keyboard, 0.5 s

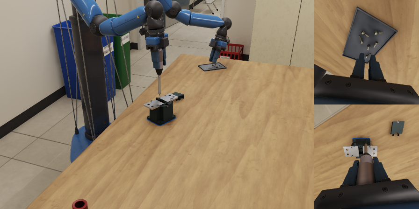R 3 494 1328, 9 99 -6, 60 -1 80, 35. L 325 687 1895, -30 93 -21, 56 -1 -83, 16. Base. Camera 737, -1 46 89, 100 2 0

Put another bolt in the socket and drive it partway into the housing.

R> r7 x9
